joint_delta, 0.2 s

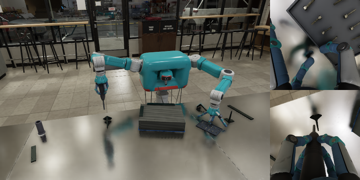R joints 94 105 -77 92 108 -100 -22, 389 -552 252, 0 1 -100, 85 52 0, 24, tips 0 -18 122, 15 0 123, 0 20 122, -23 0 122. L joints 76 42 -72 78 -97 82 1, 553 193 9, 2 -1 -100, 65 -76 3, 20, tips 0 22 116, 96 0 109, 0 -12 111, -95 0 110. Torso joints 336. Base. Camera 1478 -489 793, -88 13 -45, 16 99 -3

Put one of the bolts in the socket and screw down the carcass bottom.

R501500501500500498501485t498522487i481506489m493463471r539504469 L481528497550499503552486t500485493i500500500m500500500r497500497 B500500500
